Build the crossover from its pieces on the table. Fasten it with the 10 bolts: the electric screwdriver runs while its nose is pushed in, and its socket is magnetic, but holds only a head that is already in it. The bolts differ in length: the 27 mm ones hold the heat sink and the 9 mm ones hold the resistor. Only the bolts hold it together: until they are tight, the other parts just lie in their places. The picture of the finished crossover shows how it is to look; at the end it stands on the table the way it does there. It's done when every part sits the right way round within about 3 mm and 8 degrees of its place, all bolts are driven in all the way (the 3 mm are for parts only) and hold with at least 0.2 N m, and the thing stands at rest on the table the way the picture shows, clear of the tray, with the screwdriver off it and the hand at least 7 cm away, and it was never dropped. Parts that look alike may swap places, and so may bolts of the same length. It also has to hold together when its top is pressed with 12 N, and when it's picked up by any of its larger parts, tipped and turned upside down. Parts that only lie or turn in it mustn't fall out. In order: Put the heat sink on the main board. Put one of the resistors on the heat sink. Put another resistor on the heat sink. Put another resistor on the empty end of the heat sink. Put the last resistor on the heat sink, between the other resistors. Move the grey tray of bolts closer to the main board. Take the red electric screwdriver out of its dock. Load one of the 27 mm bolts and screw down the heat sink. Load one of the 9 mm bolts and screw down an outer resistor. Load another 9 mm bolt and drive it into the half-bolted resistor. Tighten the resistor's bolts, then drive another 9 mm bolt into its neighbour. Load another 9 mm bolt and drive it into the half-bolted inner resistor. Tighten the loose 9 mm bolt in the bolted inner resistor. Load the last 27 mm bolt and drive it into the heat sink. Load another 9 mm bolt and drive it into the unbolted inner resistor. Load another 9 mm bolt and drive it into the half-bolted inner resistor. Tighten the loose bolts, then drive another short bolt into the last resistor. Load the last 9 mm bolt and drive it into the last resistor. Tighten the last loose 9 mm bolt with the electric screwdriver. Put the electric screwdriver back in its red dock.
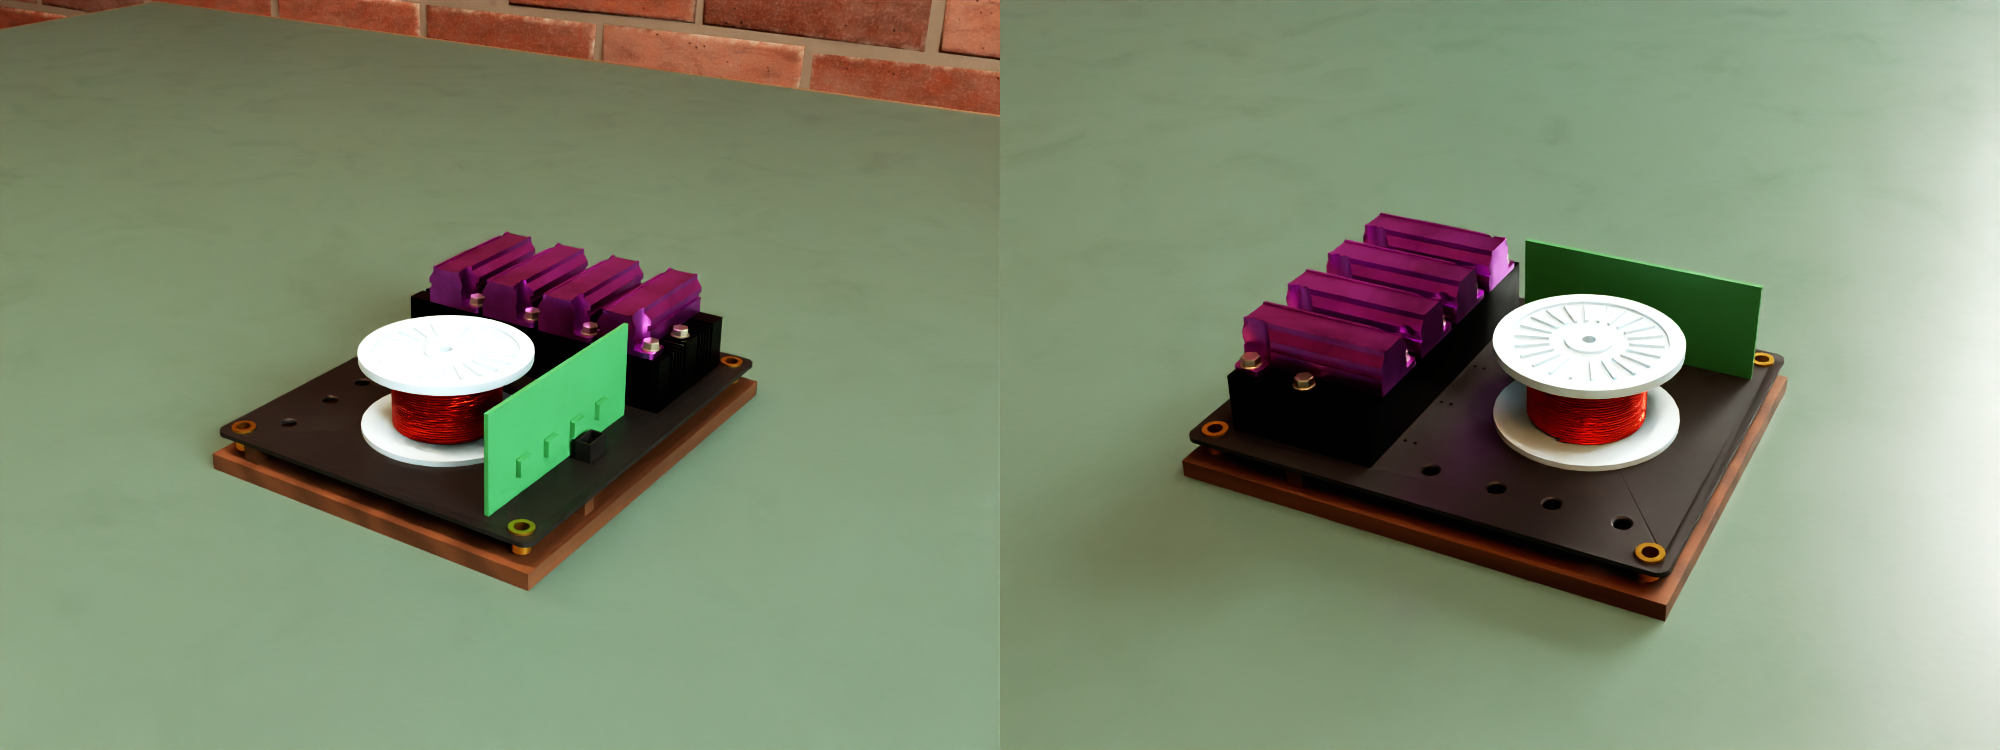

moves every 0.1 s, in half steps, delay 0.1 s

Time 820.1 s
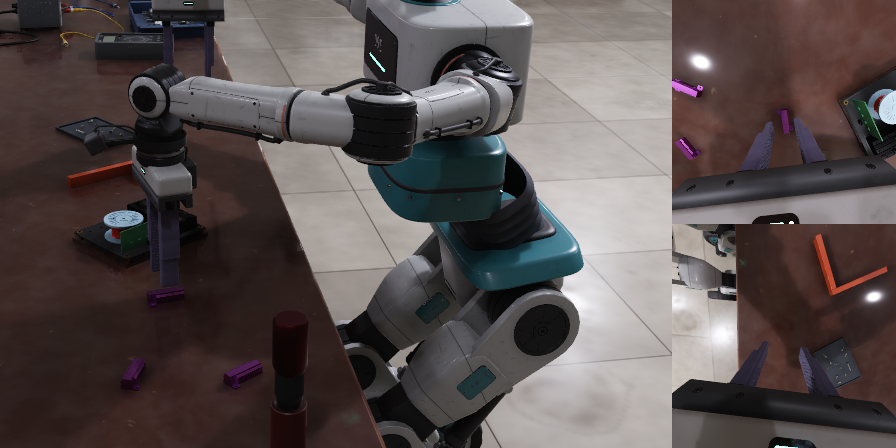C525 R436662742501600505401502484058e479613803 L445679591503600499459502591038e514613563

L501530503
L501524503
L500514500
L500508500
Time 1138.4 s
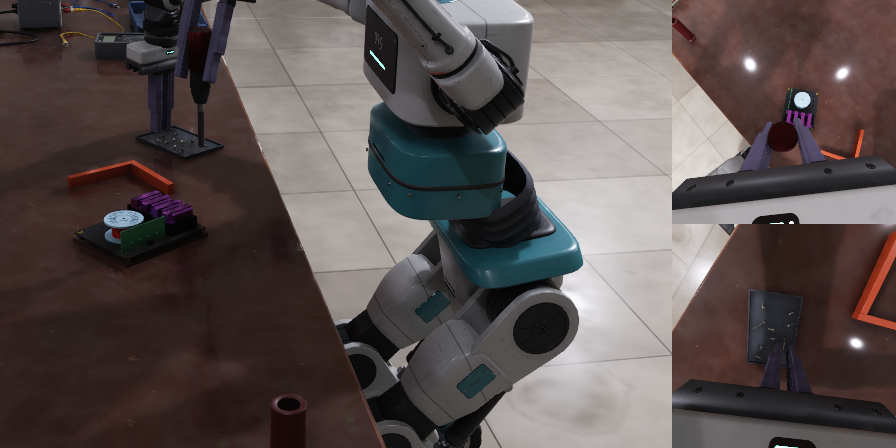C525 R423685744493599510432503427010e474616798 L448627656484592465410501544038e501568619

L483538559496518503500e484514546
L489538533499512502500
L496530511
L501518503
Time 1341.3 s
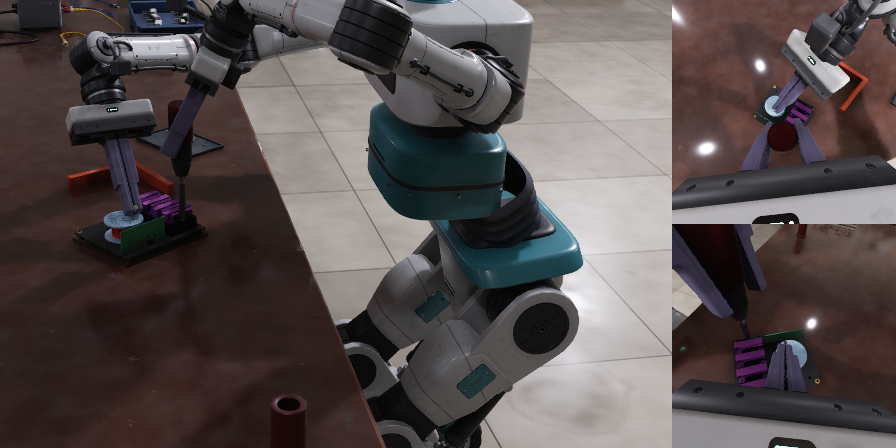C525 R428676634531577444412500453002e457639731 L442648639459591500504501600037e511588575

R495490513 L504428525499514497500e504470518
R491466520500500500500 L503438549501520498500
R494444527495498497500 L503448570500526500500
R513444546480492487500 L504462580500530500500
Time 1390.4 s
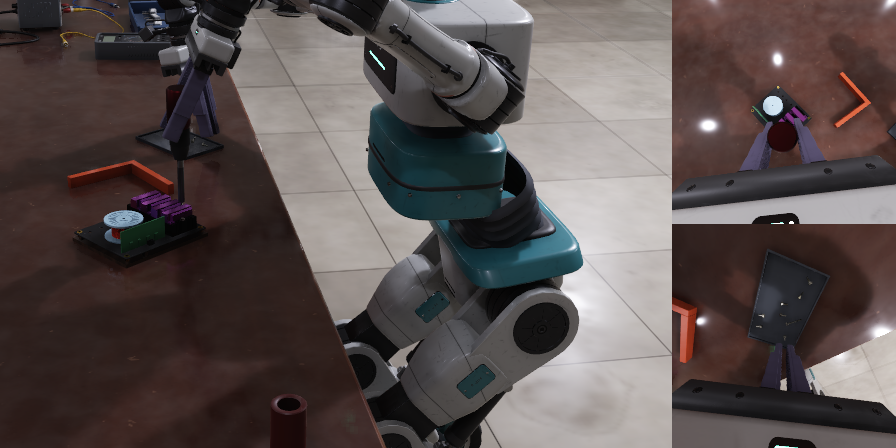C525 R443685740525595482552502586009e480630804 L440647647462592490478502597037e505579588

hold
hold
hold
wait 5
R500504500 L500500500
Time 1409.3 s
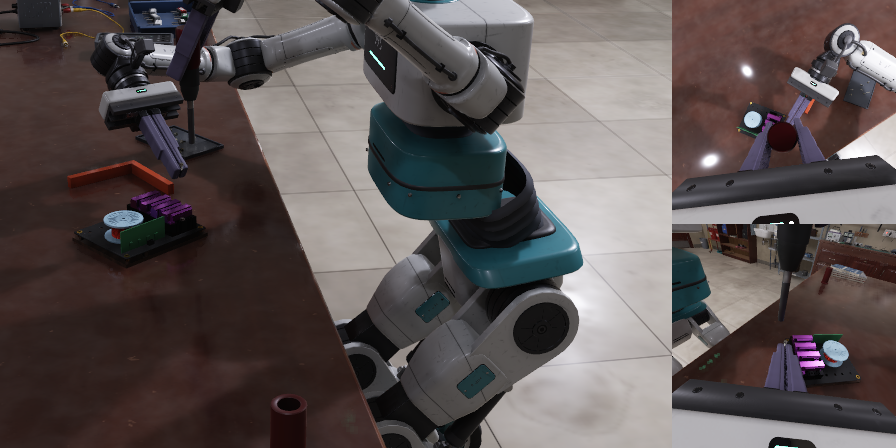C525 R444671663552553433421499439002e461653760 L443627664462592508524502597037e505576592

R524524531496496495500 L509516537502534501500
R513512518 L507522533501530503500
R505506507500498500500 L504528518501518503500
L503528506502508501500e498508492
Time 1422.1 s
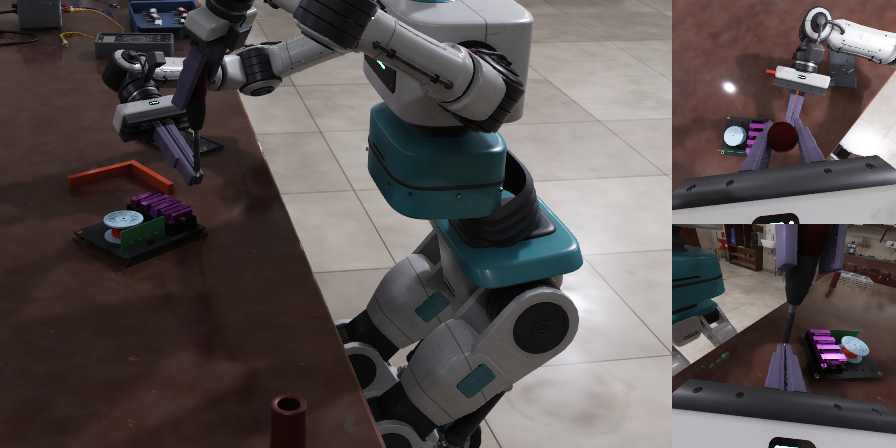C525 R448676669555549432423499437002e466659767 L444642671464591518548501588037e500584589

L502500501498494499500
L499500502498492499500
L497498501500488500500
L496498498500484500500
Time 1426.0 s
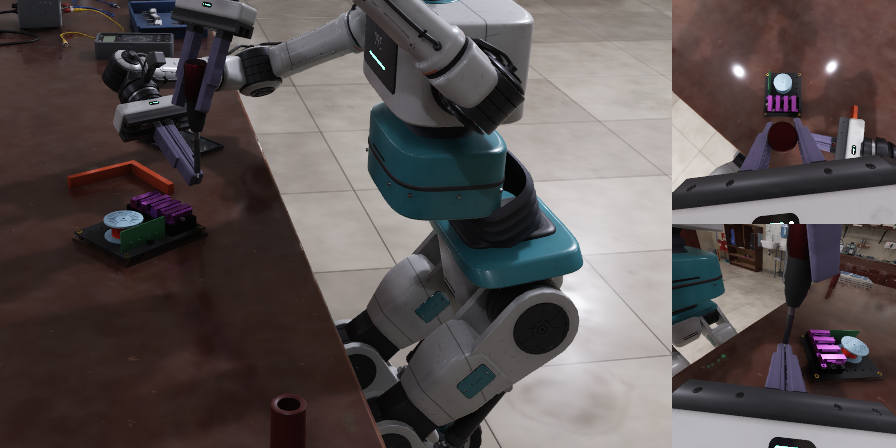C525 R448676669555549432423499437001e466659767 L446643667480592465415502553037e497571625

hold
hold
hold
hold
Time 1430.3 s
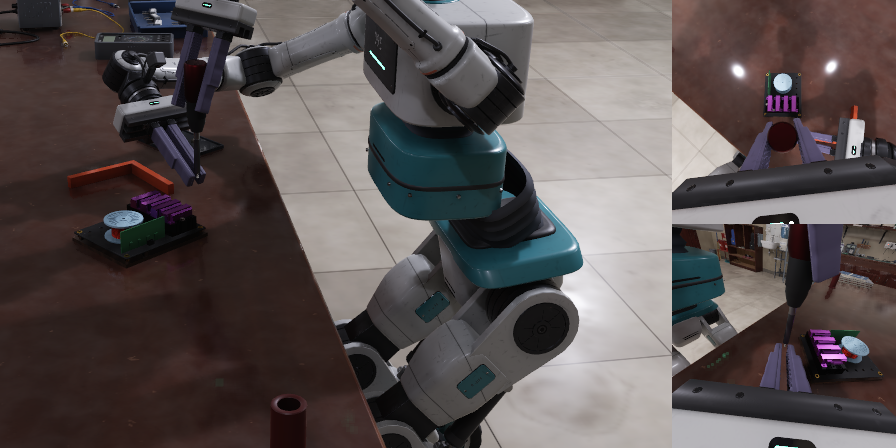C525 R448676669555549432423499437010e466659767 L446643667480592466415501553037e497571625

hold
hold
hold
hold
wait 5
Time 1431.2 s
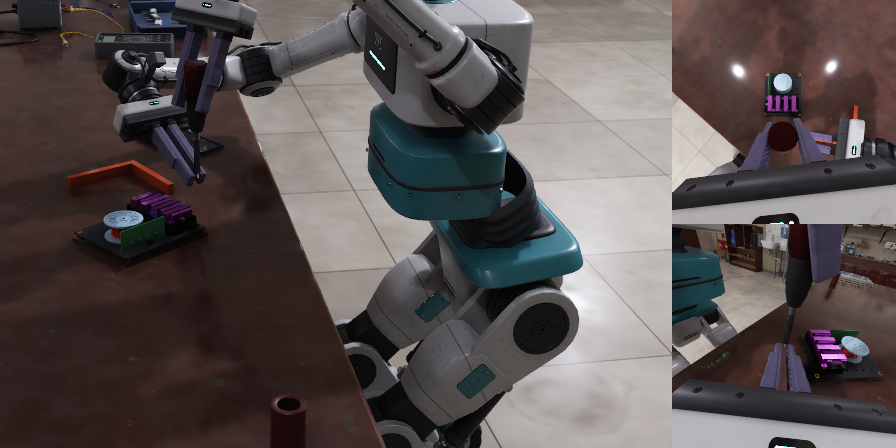C525 R448676669555549432423499437010e466659767 L446643667480592466415501553037e497571625

hold
hold
hold
hold
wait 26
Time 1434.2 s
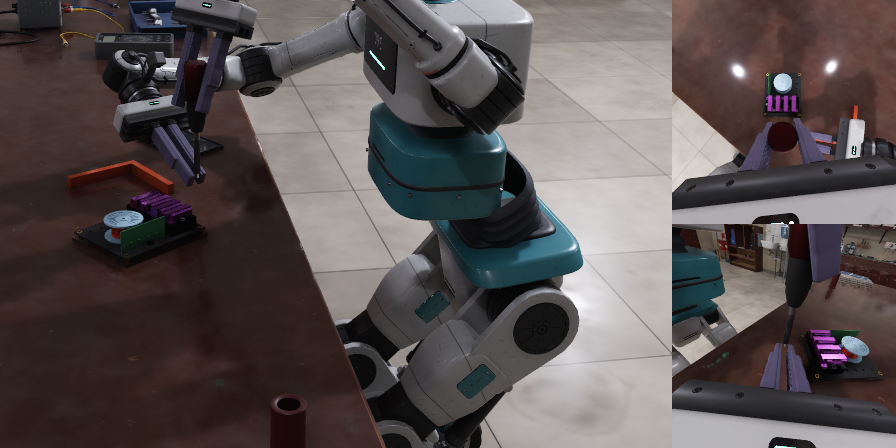C525 R448676669555549432423499437010e466659767 L446643667480592466415501553037e497571625

hold
hold
hold
hold
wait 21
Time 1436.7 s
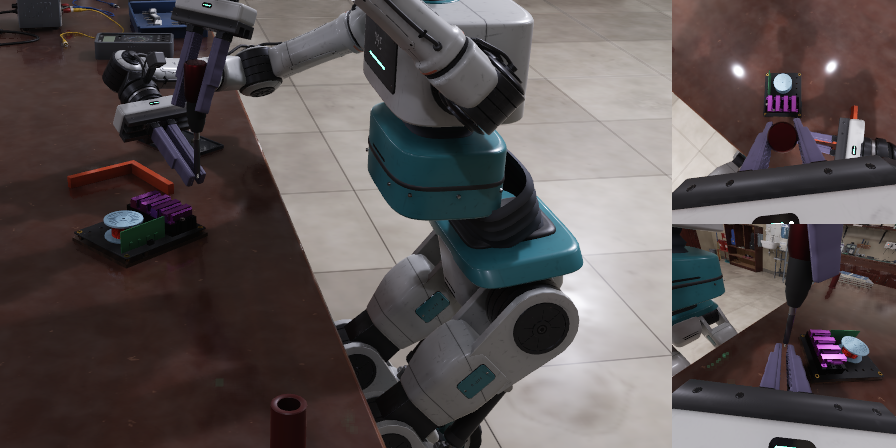C525 R448676669555549432423499437010e466659767 L446643667480592466415501553037e497571625

hold
hold
hold
hold
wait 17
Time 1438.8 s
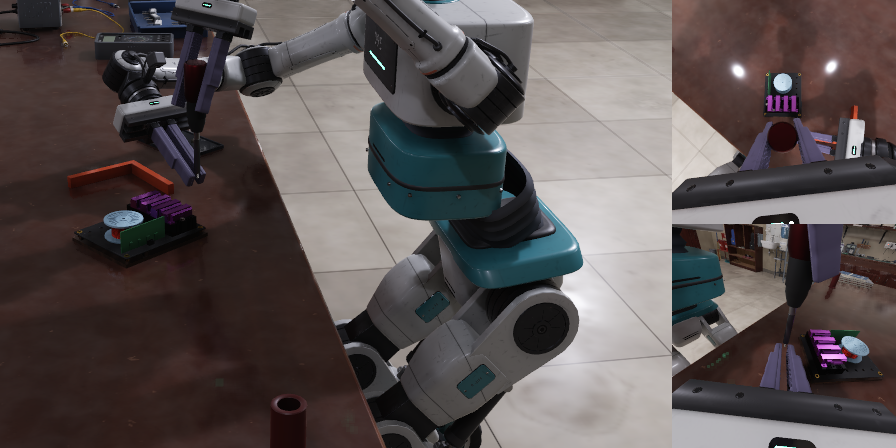C525 R448676669555549432423499437010e466659767 L446643667480592466415501553037e497571625

hold
hold
hold
hold
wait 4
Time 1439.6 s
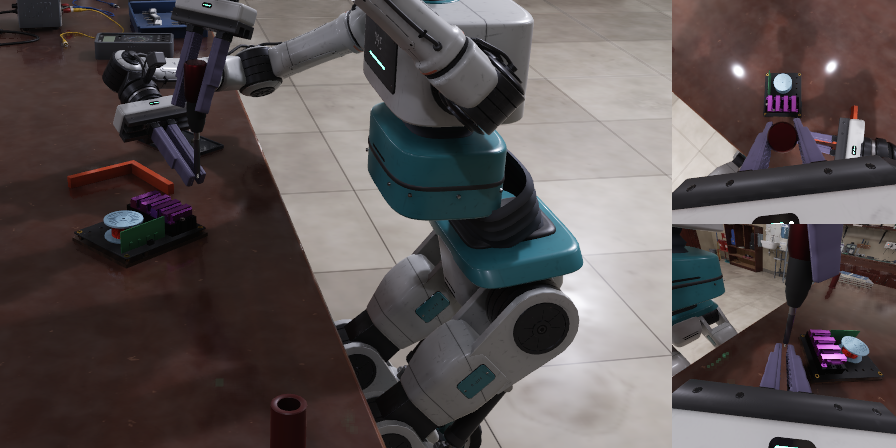C525 R448676669555549432423499437010e466659767 L446643667480592466415501553037e497571625

hold
hold
hold
hold
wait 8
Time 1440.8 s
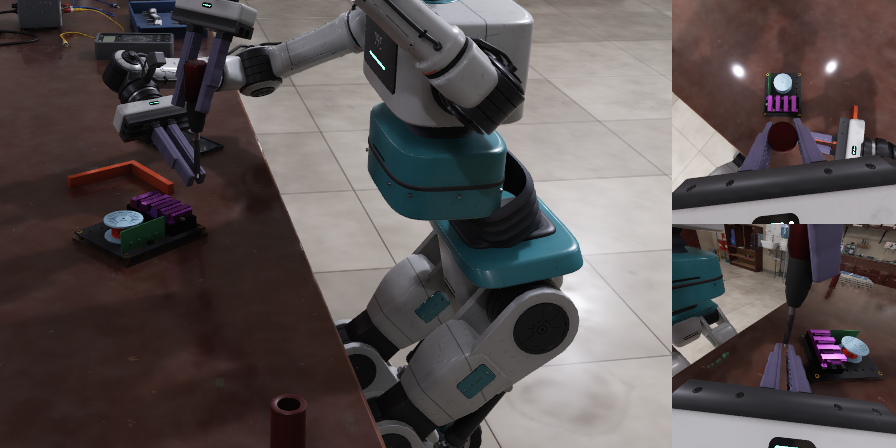C525 R448676669555549432423499437010e466659767 L446643667480592466415501553037e497571625

hold
hold
hold
hold
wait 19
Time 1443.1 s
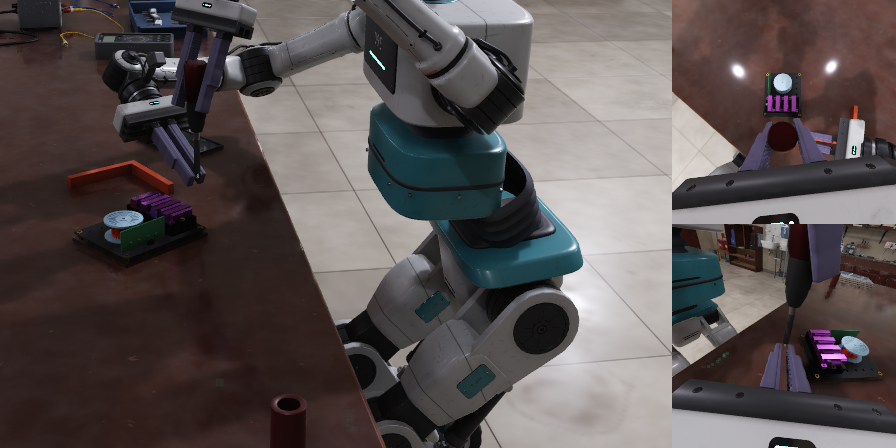C525 R448676669555549432423499437010e466659767 L446643667480592466415501553037e497571625

hold
hold
hold
hold
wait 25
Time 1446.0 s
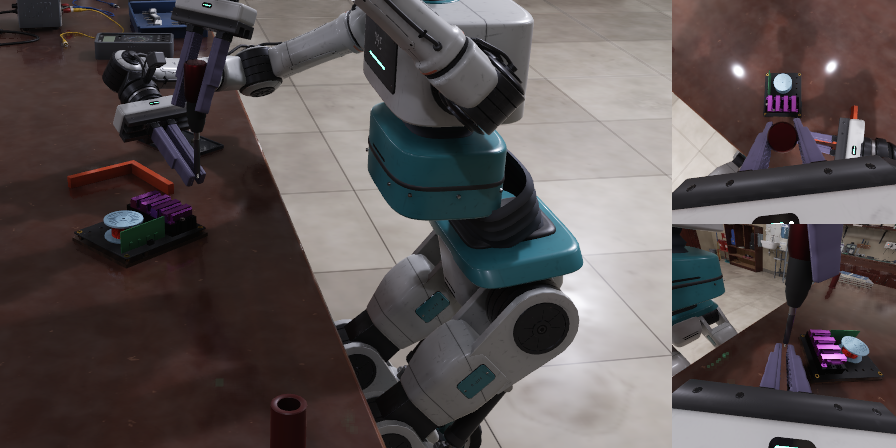C525 R448676669555549432423499437010e466659767 L446643667480592466415501553037e497571625

hold
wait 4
R499498502 L500496500
R493496508 L500488500
R486492517502500501500 L499478497500504500500
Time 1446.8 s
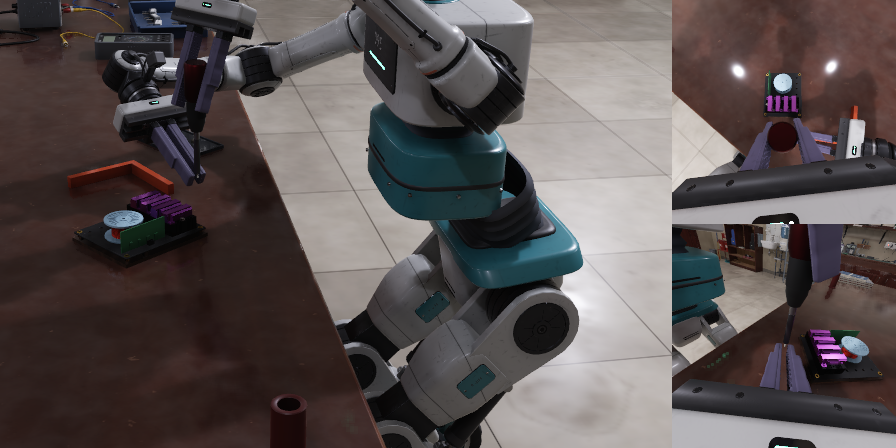C525 R448675670555549432423499437010e466659767 L445642667480592466416501553037e498571625

R479484534507500504500 L498464487501516498500
R473480554514500508500 L492458473503532495500
R468480578526500514500 L486468451506550494500
R469482597534502521500 L480482437505564496500e525508388
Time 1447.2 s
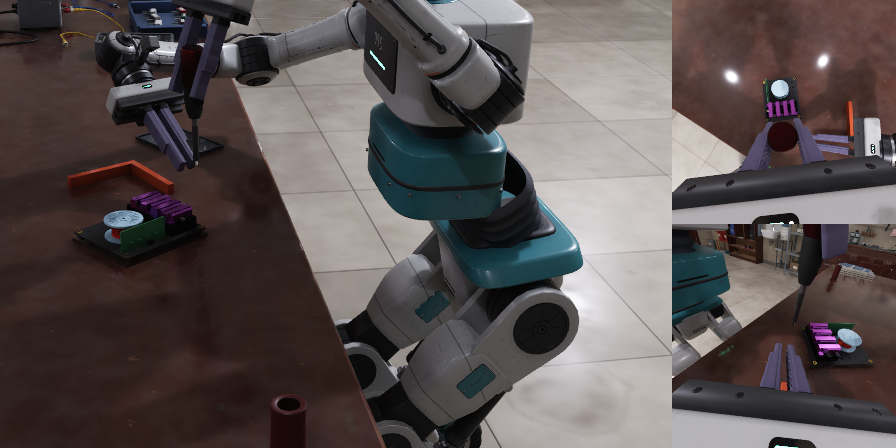C525 R443672679552557436423501437010e464655769 L444635662476593471427502568037e499570619

R474486605539502524500 L480494429503570499500
R477492608543502526500 L480504428500570500500
R476496610545502527500e506440547 L481516426499570502500
R477498613545504527500e511434550 L482528433498564504500
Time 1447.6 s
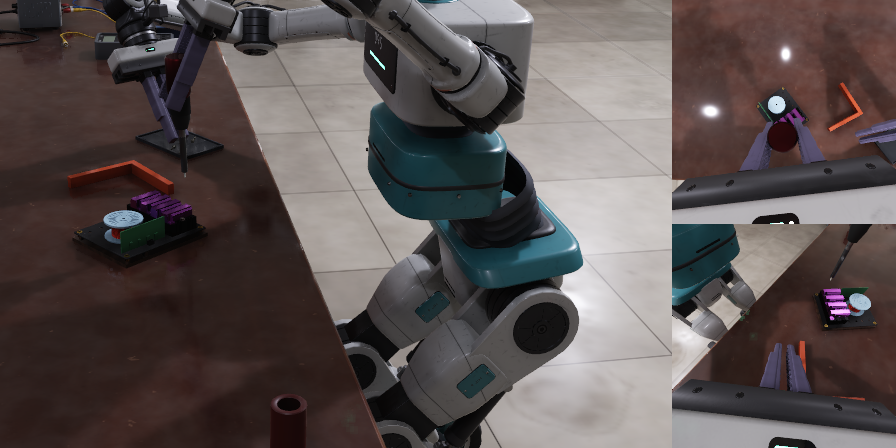C525 R436671705535585460420505440010e465639783 L440636643464593491478501598037e507578586

R479500616546504528500e519434552 L488540455499548506500
R481502617545504530500e525436550 L492544477497530505500
R483504618547504531500 L498536492497514501500
R483508618546504532500e531468542 L500522500
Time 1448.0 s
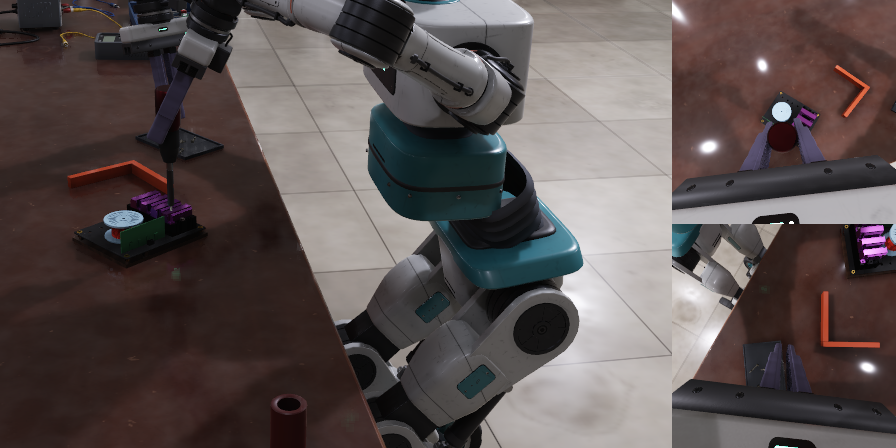C525 R432672731513599492416507445010e470627794 L438645636460592500504502600037e511586576

R480516615548504533500 L500510500e501500498
R482522604546506532500
R485536574536504526500
R491546545523502517500
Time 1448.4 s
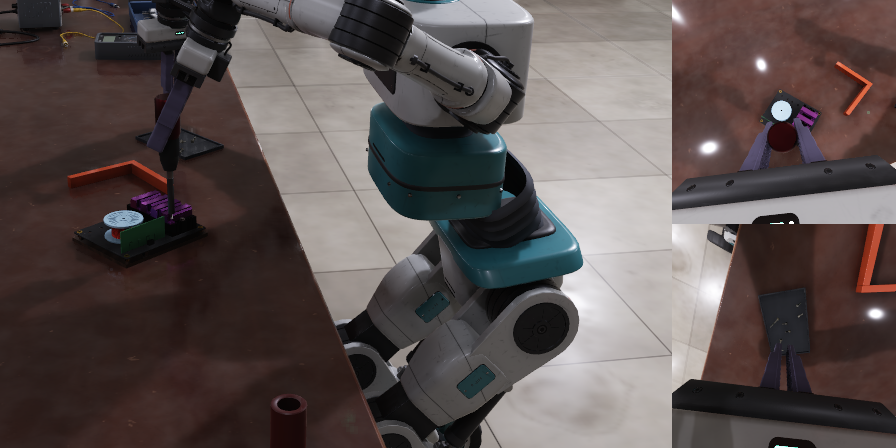C525 R428677752491597522413503450010e476624800 L438646636460592500504502600037e511587576

R496540520511500509500
R500526504
hold
R500502500
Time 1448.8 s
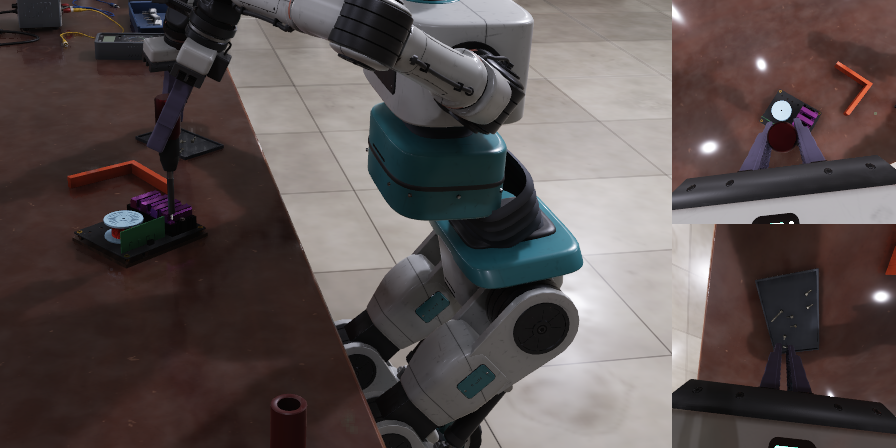C525 R427684756486595529413502450010e478626802 L438646636460592500504502600037e511587576

R500500500
hold
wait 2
L500498500502500501500
hold
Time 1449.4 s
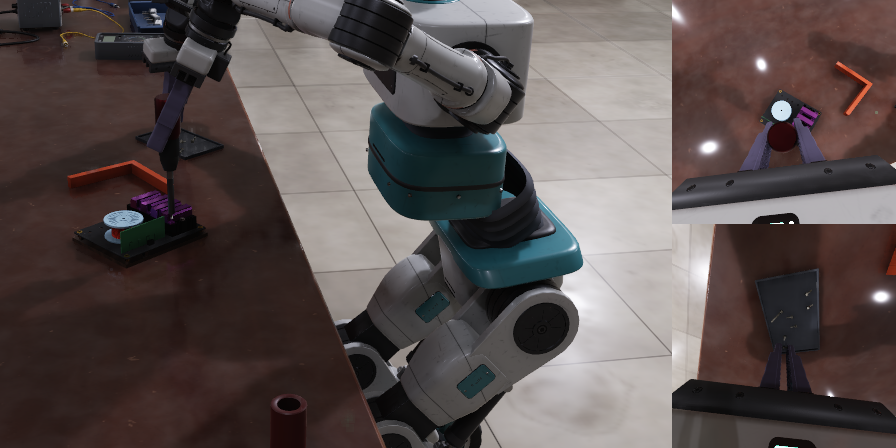C525 R427684756486595529413502450010e478626802 L437646636460592500504502600037e511587575

hold
hold
hold
hold
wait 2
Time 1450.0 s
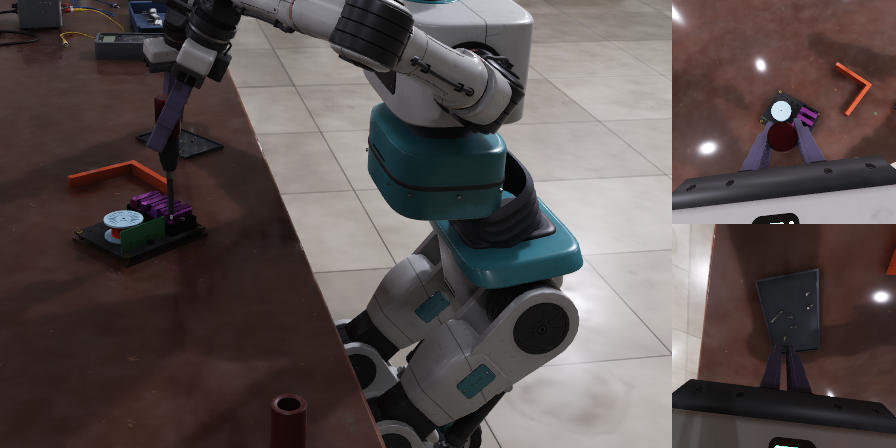C525 R427684756486595529413502450010e478626802 L437646636460592500504501600037e511587575

hold
hold
hold
hold
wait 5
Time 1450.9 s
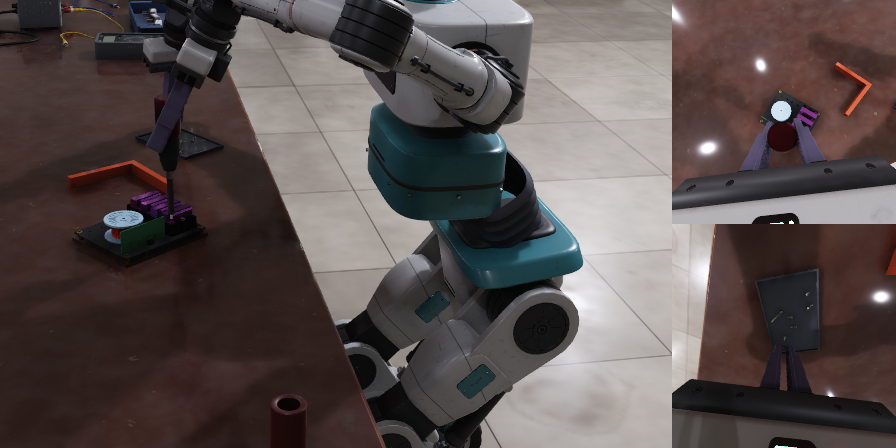C525 R427684756486595529413502450010e478626802 L437646636460592500504501600037e511587575

hold
hold
hold
hold
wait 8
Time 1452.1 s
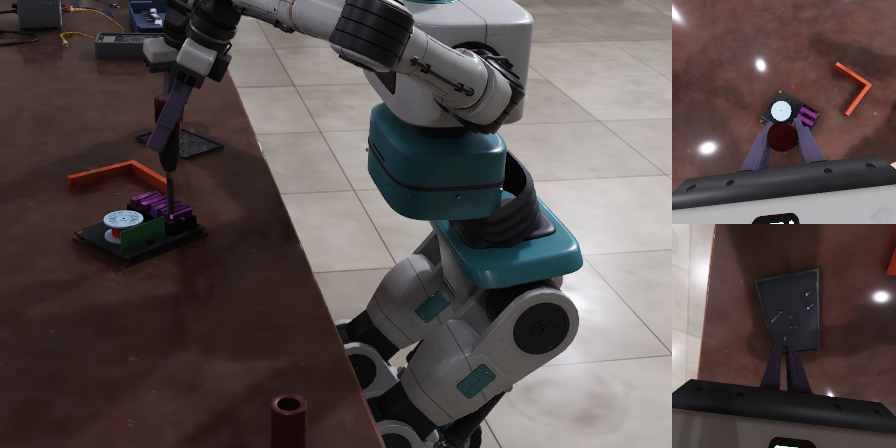C525 R427684756486595529413502450010e478626802 L437646636460592500504501600037e511587575

hold
hold
hold
hold
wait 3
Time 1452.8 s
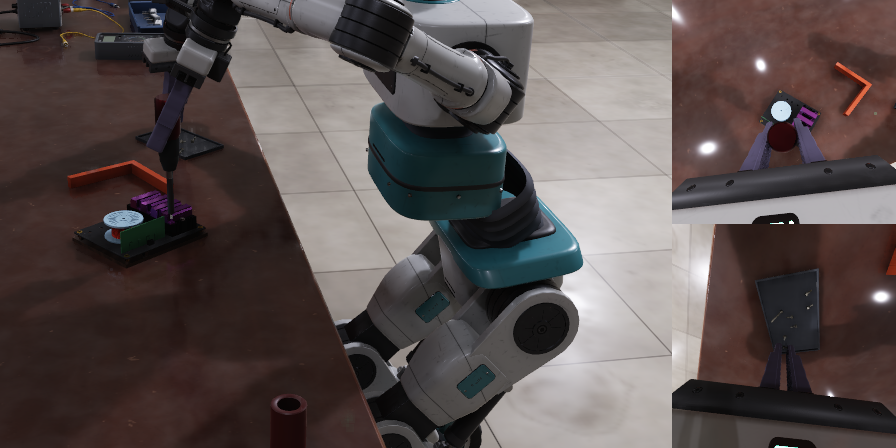C525 R427684756486595529413502450010e478626802 L437646636460592500504501600037e511587575

hold
hold
hold
hold
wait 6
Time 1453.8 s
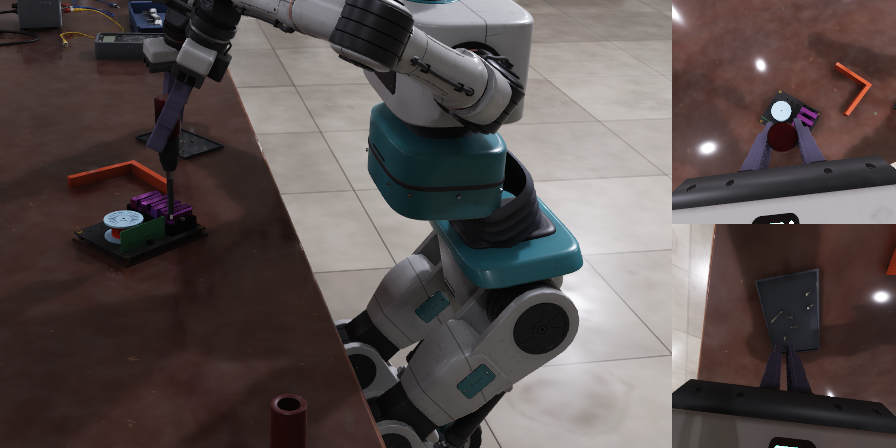C525 R427684756486595529413502450010e478626802 L437646636460592500504501600037e511587575

hold
hold
hold
hold
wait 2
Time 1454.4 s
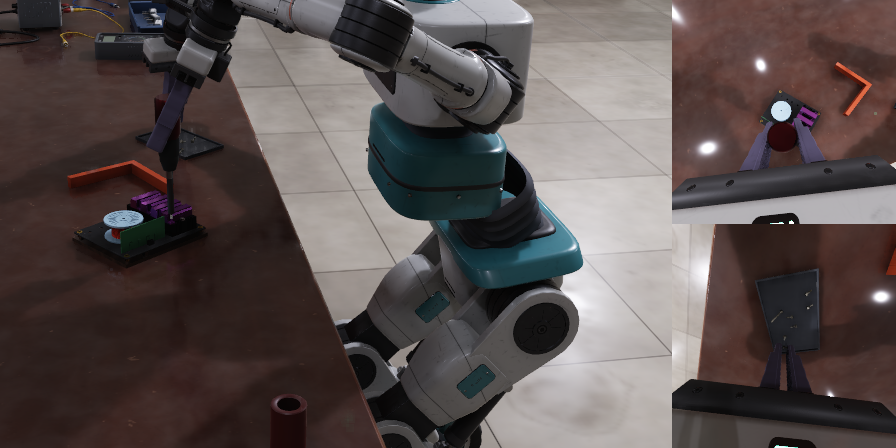C525 R427684756486595529413502450010e478626802 L437646636460592500504501600037e511587575

hold
hold
hold
hold
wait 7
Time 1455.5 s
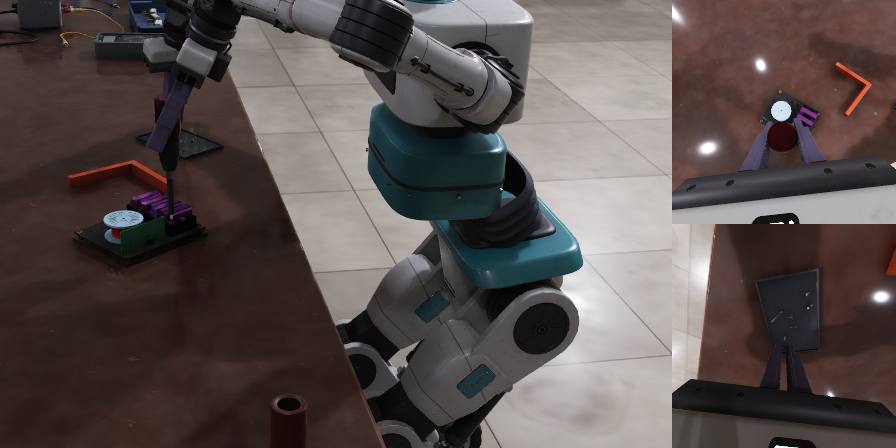C525 R427684756486595529413502450010e478626802 L437646636460592500504501600037e511587575

hold
hold
hold
hold
hold
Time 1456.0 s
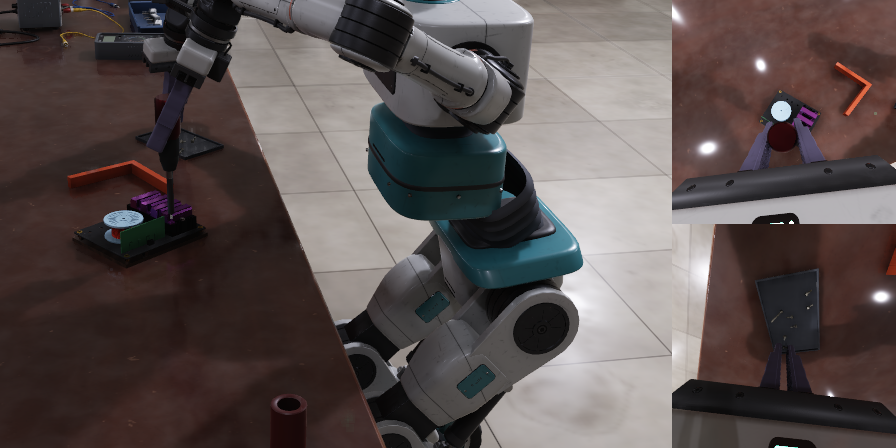C525 R427684756486595529413502450010e478626802 L437646636460592500504501600037e511587575

hold
hold
hold
hold
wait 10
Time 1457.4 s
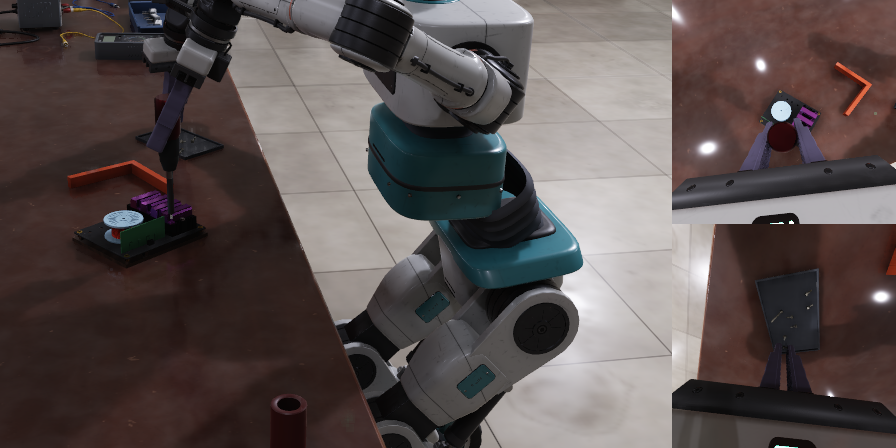C525 R427684756486595529413502450010e478626802 L437646636460592500504501600037e511587575

hold
R500502500 L502500501
R499504502500496500500 L500504500
R499508502500492500500 L500506500
R499514502500490500500 L500506500
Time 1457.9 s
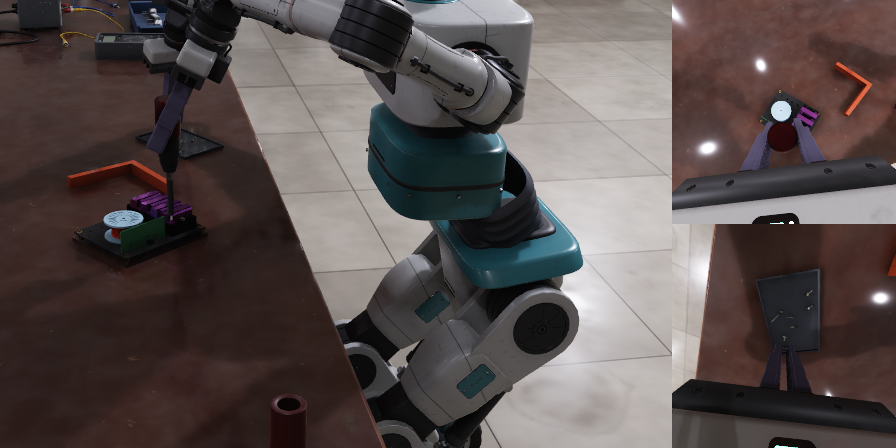C525 R427685756485595528414502449010e478627802 L437647636460592500504501600037e511587575

R499518502500490500500 L499504502
R499520502500490500500
R500516500500492500500 L503500499
R503512499 L504500497
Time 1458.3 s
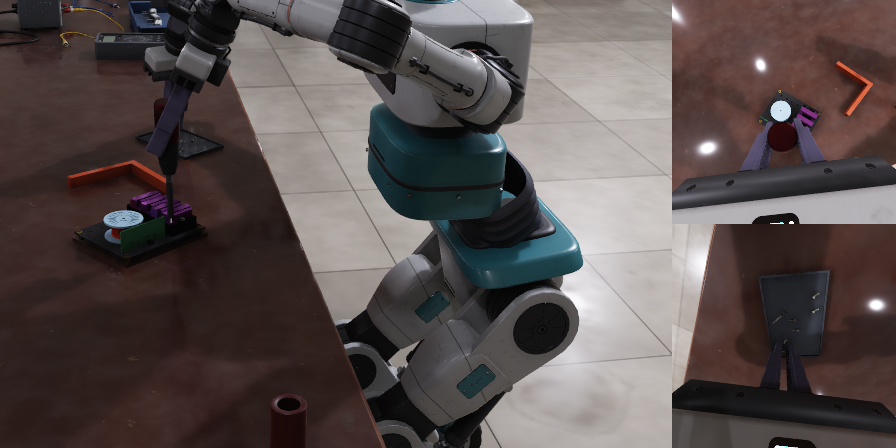C525 R426689757483595527418502442010e479628804 L437648636460592500504501600037e510587575

R501510498 L505500498
R500506500500500500490 L504498502
L501498503
L496500503498500499500
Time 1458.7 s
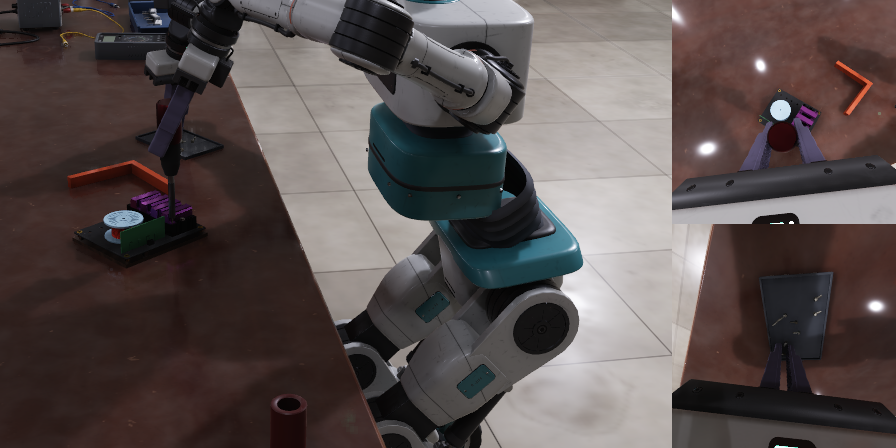C525 R427690756483595528419502442005e479628804 L438648636460591500504501600037e511587575

L496500500
L497498496
L502498496
L505498498
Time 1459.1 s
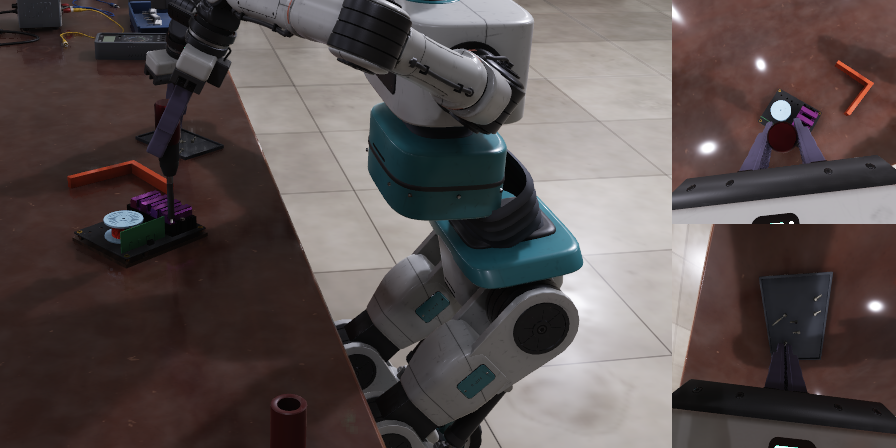C525 R427690756483595527419502442002e480628804 L437649636460592500504501600037e510588575

L504498502
L500498504
L496500503
L495500497
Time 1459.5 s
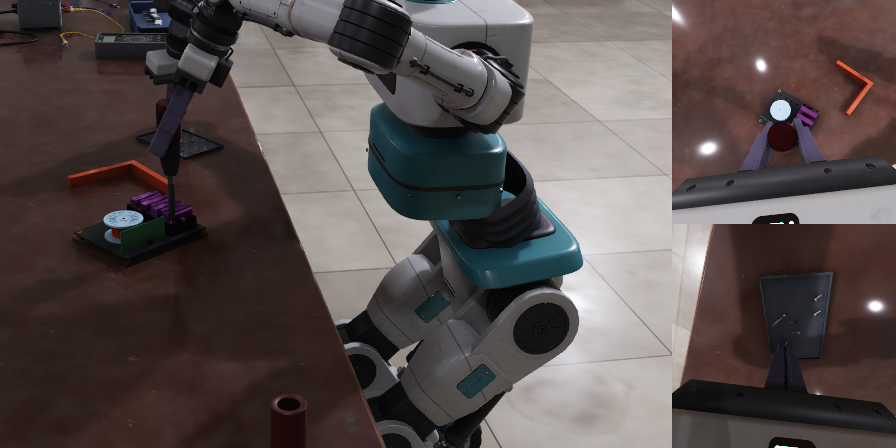C525 R427690756483595527419502442002e480628804 L438649637460592500504502600037e510587575

L497500496
L503498495
L505498498
L505500503
